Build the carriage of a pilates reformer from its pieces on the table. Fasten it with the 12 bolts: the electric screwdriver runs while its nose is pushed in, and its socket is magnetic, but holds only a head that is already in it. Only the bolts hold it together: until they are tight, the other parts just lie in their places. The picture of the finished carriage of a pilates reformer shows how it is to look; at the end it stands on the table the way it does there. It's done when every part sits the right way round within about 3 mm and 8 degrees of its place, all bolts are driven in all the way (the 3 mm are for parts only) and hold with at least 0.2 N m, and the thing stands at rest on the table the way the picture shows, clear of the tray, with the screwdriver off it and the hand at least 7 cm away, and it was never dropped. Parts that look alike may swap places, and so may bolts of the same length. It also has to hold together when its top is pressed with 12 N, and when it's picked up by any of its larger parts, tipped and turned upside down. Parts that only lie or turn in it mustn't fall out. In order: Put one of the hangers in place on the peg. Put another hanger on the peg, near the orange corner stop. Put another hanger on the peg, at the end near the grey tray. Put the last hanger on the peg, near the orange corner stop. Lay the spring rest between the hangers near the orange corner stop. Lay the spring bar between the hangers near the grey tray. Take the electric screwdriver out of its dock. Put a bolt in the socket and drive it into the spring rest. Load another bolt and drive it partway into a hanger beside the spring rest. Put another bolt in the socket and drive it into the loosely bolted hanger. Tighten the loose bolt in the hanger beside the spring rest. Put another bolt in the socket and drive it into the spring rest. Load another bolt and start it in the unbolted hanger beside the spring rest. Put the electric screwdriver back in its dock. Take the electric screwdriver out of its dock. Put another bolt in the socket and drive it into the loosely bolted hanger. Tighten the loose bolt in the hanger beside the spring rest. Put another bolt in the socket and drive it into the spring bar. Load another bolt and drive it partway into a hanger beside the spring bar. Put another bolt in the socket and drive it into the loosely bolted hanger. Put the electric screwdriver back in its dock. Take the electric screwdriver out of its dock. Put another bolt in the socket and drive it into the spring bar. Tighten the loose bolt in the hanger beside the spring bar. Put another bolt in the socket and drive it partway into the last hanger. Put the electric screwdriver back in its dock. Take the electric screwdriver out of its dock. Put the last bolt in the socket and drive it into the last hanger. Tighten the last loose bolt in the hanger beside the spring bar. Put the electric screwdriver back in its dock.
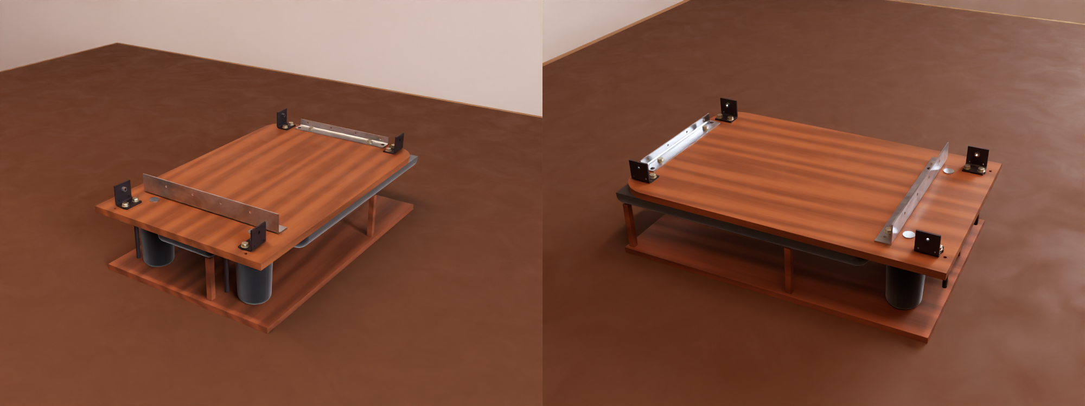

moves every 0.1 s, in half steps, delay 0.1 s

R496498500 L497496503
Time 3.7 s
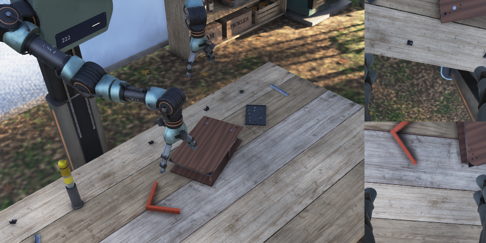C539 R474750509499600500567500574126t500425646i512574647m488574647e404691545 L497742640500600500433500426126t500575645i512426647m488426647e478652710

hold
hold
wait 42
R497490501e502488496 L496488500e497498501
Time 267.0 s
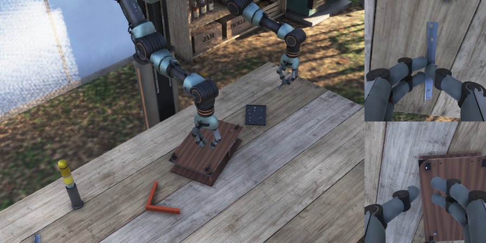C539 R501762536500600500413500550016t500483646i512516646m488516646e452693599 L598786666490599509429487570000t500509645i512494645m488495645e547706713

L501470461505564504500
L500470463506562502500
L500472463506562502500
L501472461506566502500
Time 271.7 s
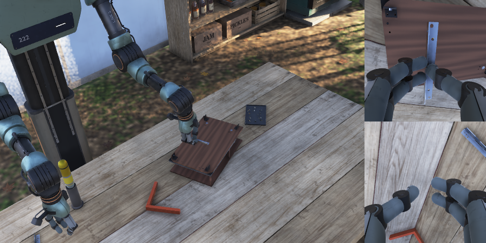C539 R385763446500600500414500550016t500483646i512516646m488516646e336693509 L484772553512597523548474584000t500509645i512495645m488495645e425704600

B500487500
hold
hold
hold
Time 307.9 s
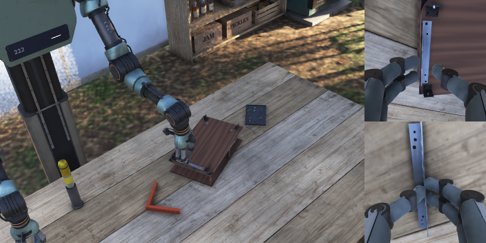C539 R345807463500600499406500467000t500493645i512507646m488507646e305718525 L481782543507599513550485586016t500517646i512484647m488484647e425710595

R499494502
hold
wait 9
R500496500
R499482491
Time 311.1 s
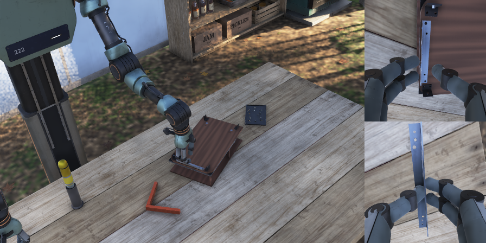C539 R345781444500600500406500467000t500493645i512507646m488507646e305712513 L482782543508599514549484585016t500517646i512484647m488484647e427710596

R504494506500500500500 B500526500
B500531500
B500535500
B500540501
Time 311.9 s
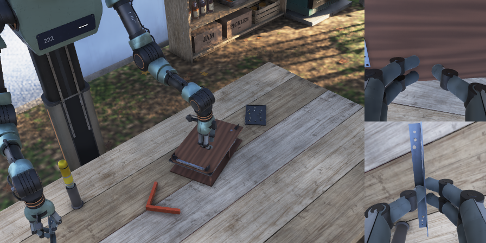C539 R371781465501600500406501467000t500493645i512507646m488507646e332712535 L507781564508599514549484586016t500517646i512484647m488484647e455710618

B500561501
B500564500
B500568500
B500569501
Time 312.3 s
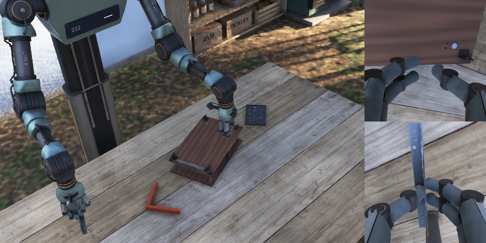C539 R393781483501600500406501467000t500493645i512507646m488507646e354712553 L529782582507599514549485586016t500517646i512484647m488484647e476710636

B500570501
B499572501
B499572501
B500574500
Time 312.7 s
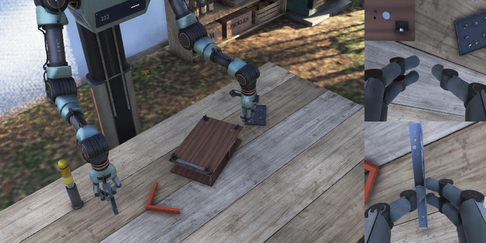C539 R418781503500600500406500467000t500493645i512507646m488507646e379712573 L553782602507599514549485586016t500517646i512484647m488484647e501710657

B500573500
B500571501
B500570501
B500567500
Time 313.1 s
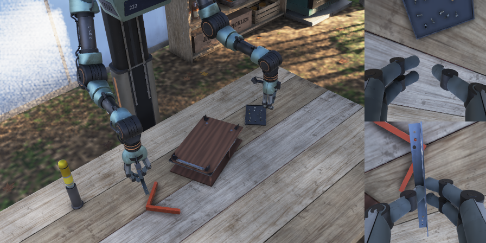C539 R439781521500600500406500467000t500493645i512507646m488507646e398712588 L575782621507599513549485586016t500517646i512484647m488484647e519710672

B499567500
B499564501
B500561501
B500557500
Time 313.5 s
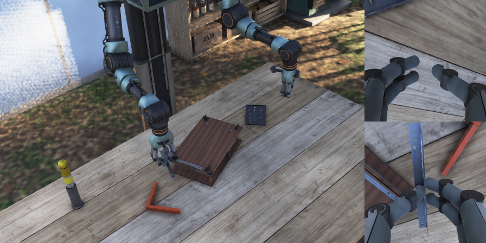C539 R465781541500600500406500466000t500493645i512507646m488507646e425712611 L600782642507599513549485586016t500517646i512484647m488484647e547710695

B500552500
B500549501
B500544501
B500538500
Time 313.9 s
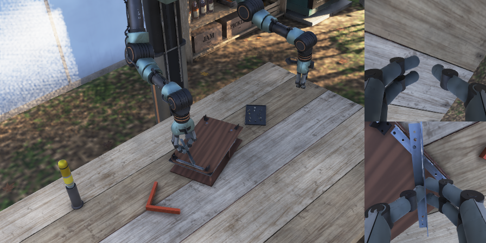C539 R483781556500600500406500466000t500493645i512507646m488507646e442712624 L618782656507599513549485586016t500517646i512484647m488484647e564710709

B500532500
B500527500
B500522500
B500516500
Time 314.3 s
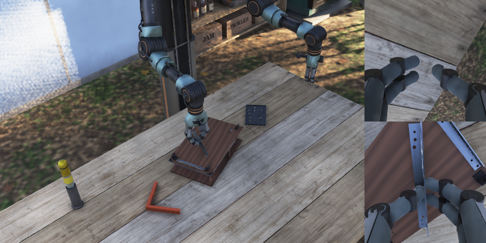C539 R493781565500600500406500466000t500493645i512507646m488507646e452712632 L629782665507599513549485586016t500517646i512484647m488484647e573710717

B500510500
hold
hold
hold
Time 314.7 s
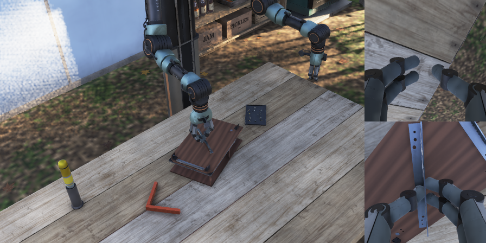C539 R496781567500600500406500466000t500493645i512507646m488507646e454712634 L632782668507599513549485586016t500517646i512484647m488484647e575710719

hold
hold
hold
hold
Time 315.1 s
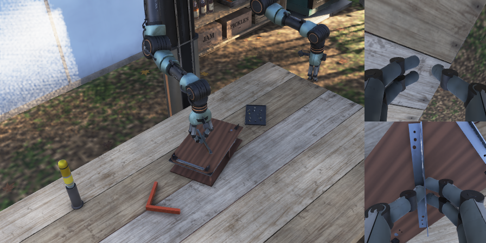C539 R496781567501600500406500466000t500493645i512507646m488507646e454712634 L631782667507599514549485586016t500517646i512484647m488484647e575710719

hold
hold
hold
hold
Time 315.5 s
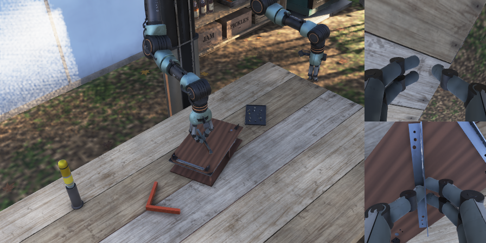C539 R496781567500600500406500466000t500493645i512507646m488507646e454712634 L631782667507599514549485586016t500517646i512484647m488484647e575710719

hold
hold
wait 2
R498496504500492500500
R501494507500478500500
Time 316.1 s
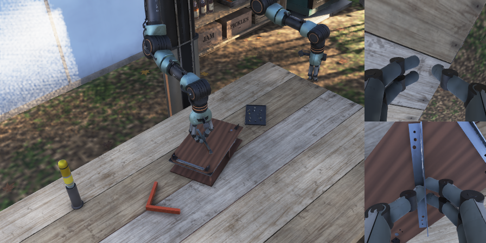C539 R496781567500600500407500464000t500493645i512507646m488507646e454712634 L631782667507599514549485586016t500517646i512484647m488484647e575710719

R502494512500462500500
R501496518500448500500
R501496520500438500500
R501494520500432500500
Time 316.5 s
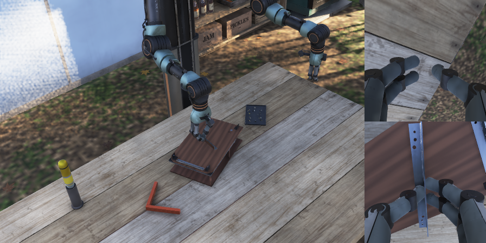C539 R496781570500600500426500433000t500493645i512507646m488507646e453713636 L631782667507599514549485586016t500517646i512484647m488484647e575710719

R501494518500432500500
R501496520500432500500
R501496520500432500500
R501496520500432500500
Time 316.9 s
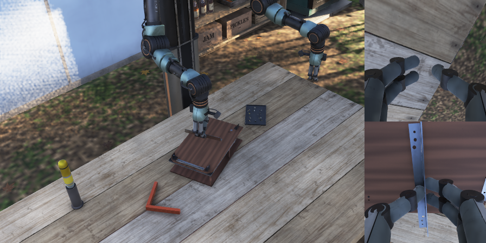C539 R496780574500600500470500405000t500493645i512507646m488507646e451715639 L631782667507599514549485586016t500517646i512484647m488484647e575710719

R501496520500434500500
R502496520501430498500
R502498520501430498500
R501498520500434500500
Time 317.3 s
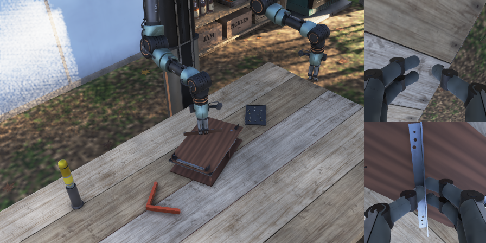C539 R496780578501600501521500402000t500493645i512507646m488507646e450716642 L631782667507599514549485586016t500517646i512484647m488484647e575710719

R500496522500432500500
R502496522500430500500
R502498520500432500500
R502498520500432500500
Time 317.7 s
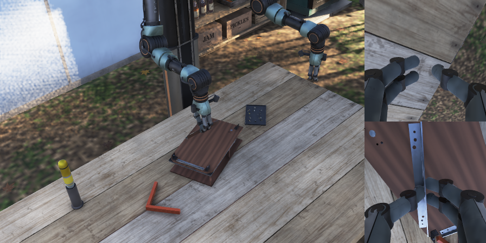C539 R497779582501600501567500425000t500493645i512507646m488507646e449717645 L631782667507599514549485586016t500517646i512484647m488484647e575710719

R501498520499430502500
R501498520499432502500
R501498520500432500500
R501496520500434500500
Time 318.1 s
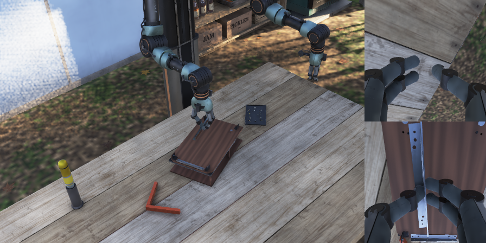C539 R497780586500600500595500469000t500493645i512507646m488507646e449718649 L631782667507599514549485586016t500517646i512484647m488484647e575710719

R501498520502434501500
R501500520502432501500
R501498518500432500500
R502498520500430500500
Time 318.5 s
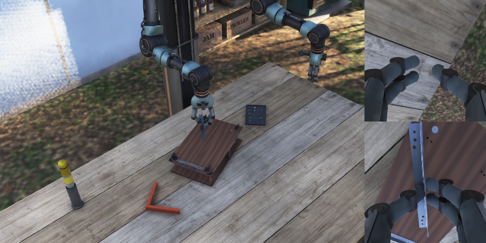C539 R497780589499600501598501520000t500493645i512507646m488507646e449719652 L631782667507599514549485586016t500517646i512484647m488484647e575710719

R502500522500432500500
R501500520500432500500
R501500518500434500500
R501502518500434500500
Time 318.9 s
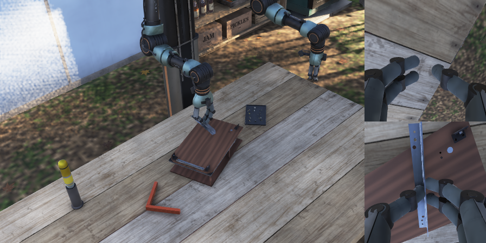C539 R498780593499600500575501566000t500493645i512507646m488507646e449720655 L631782667507599513549485586016t500517646i512484647m488484647e575710719

R500502515500442500500
R499504513500458500500
R501504509500476500500
R500500504500490500500
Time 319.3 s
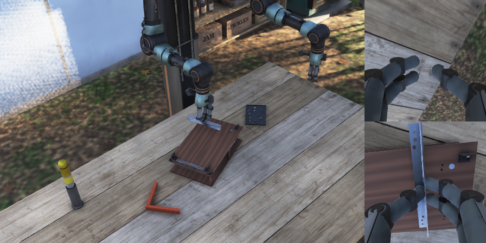C539 R499781596499600500550500587000t500493645i512507646m488507646e449720658 L631782667507599513549485586016t500517646i512484647m488484647e575710719

hold
hold
R497498501
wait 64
R503500503501500498500
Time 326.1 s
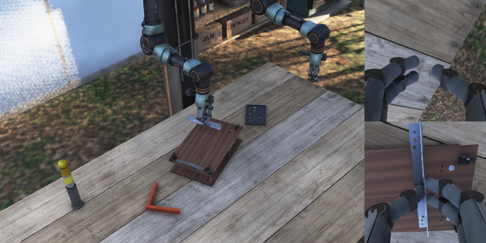C539 R499781596499600500549500587000t500493645i512507646m488507646e449720658 L631782667507599513549485586016t500517646i512484647m488484647e575710719

R519504506502500496500
R537510509506500496500
R557516513509500493500
R566522514509500493500
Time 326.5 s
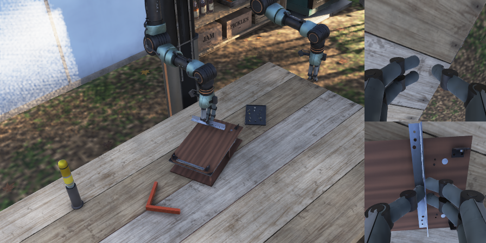C539 R506784597502600505549495587000t500493645i512507646m488507646e455720657 L631782667507599514549485586016t500517646i512484647m488484647e575710719

R547530511507500494500
R518532508503500497500
R503524503
R497512501
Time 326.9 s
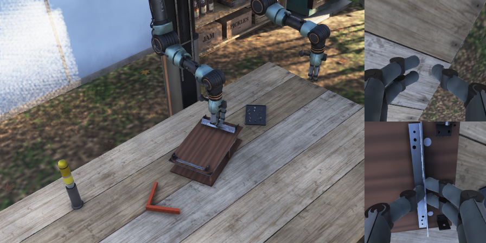C539 R513791598504600508549491587000t500493645i512507646m488507646e461720656 L631782667507599513549485586016t500517646i512484647m488484647e575710719

R497504501
hold
hold
hold
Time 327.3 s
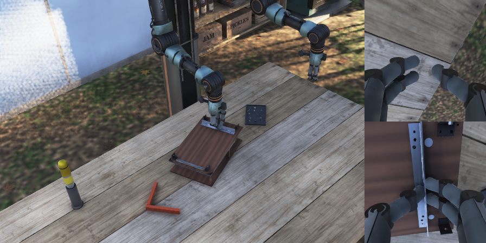C539 R513791598505600508549491587000t500493645i512507646m488507646e461720656 L631782667507599513549485586016t500517646i512484647m488484647e575710719

hold
hold
hold
Rt500505498
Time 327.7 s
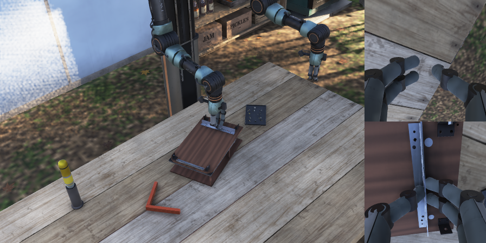C539 R513791598505600508549491587000t500492645i512507646m488507646e461720656 L631782667507599513549485586016t500517646i512484647m488484647e575710719

Rt500502499i500498499m500498499
Rt500499500i500501500m500501500
Rt500498500i500502500m500502500
Rt500497500i500503500m500503500
Rt500496500i500504500m500504500
Rt500494500i500506500m500506500
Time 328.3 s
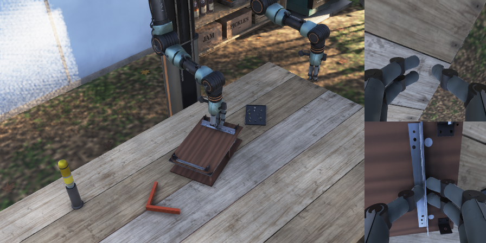C539 R513791598505600508549491587004t500489645i512510646m488510646e461720656 L631782667507599513549485586016t500517646i512484647m488484647e575710719

Rt500495500i500506500m500506500
Rt500496500
hold
hold
hold
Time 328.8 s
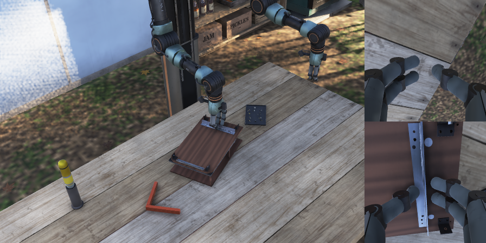C539 R513791598505600508549491587016t500483645i512516646m488516646e461720656 L631782667507599513549485586016t500517646i512484647m488484647e575710719

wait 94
R499488502
R499472502
R493454497
R480438490
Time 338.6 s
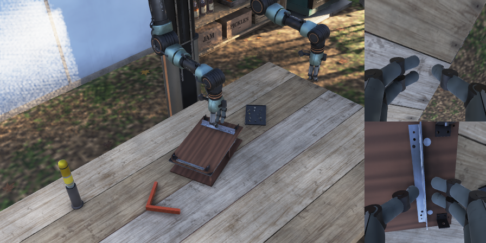C539 R513786598505600508549491587016t500483645i512516646m488516646e460720656 L631782667507599513549485586016t500517646i512484647m488484647e575710719

R460434477499502502500t500491500i500509500m500509500
R434446460499506502500t500483500i500517500m500517500
R417454449497506501500
R415460450497506501500t500491500
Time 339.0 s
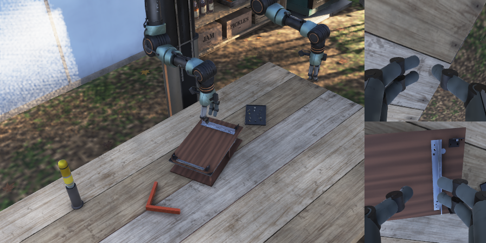C539 R500774590504600506552493585043t500469645i512529646m488529646e447718649 L631782667507599513549485586016t500517646i512484647m488484647e575710719

R416462452499506502500i500504500m500504500
R414462452499506502500
R416464452497506501500
R415464450497506501500
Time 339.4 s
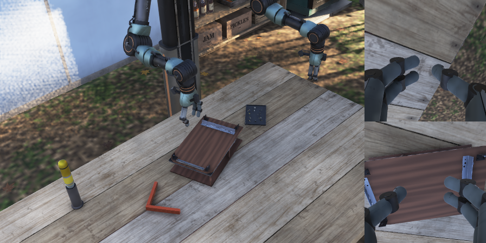C539 R481766579503600505556494583049t500466645i512533646m488533646e429710639 L631782667507599514549485586016t500517646i512484647m488484647e575710719

R414466447497506501500
R416466448497506501500
R415464450497506501500
R411466453499506502500
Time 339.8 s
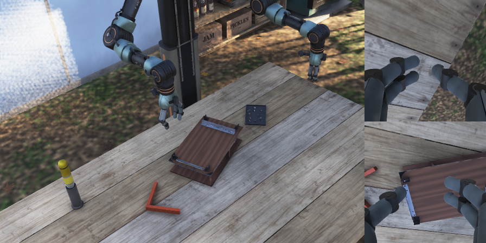C539 R462759567502600503560496580049t500466645i512533646m488533646e413696630 L631782667507599514549485586016t500517646i512484647m488484647e575710719

R410466450499506502500
R414468452497506501500
R410468450497506503500
R414470452497506503500
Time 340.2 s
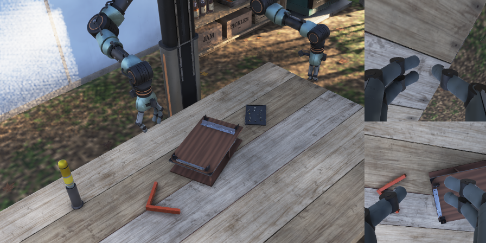C539 R442752556501600502563498577049t500466645i512533646m488533646e403681624 L631782667507599514549485586016t500517646i512484647m488484647e575710719

R418472453
R420472454497504501500
R432478461497506501500
R449484470
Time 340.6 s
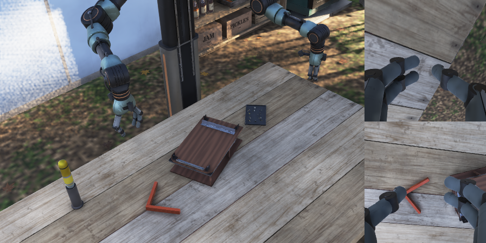C539 R425747545501600500566499575049t500466645i512533646m488533646e402674621 L631782667507599514549485586016t500517646i512484647m488484647e575710719

R473492487499502502500
R490496498
hold
hold
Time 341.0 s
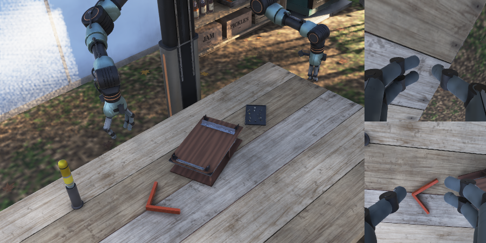C539 R421746543500600500567500574049t500466645i512533646m488533646e403674620 L631782667507599514549485586016t500517646i512484647m488484647e575710719

hold
hold
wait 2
B500499500
B498492500
